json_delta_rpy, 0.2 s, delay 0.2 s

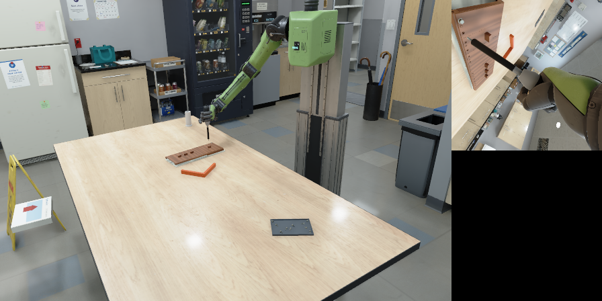R 369 -506 180, 94 -33 -5, 33 94 -3, 0, tips 35 63 103, 20 37 69, 5 36 69, -9 32 63. Base. Camera 1537 943 778, -63 -66 -40, -71 70 -4

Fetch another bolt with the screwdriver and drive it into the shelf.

{"arm": {"position": {"x": 2.9, "y": 1.9, "z": -5.3}, "rotation": {"roll": 0.1, "pitch": -0.2, "yaw": -0.9}, "middle": {"middle_x": 1.5, "middle_y": 0.0, "middle_z": 0.0}}}
